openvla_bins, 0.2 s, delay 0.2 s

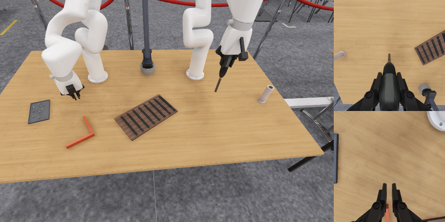R -480 -84 902, -11 51 85, 85 -40 35, 11. L 263 -218 748, -6 64 77, -99 6 -12, 30. Camera 1514, 6 -64 -77

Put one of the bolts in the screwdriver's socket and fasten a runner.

91 128 128 134 130 137 29 92 134 120 129 121 119 0
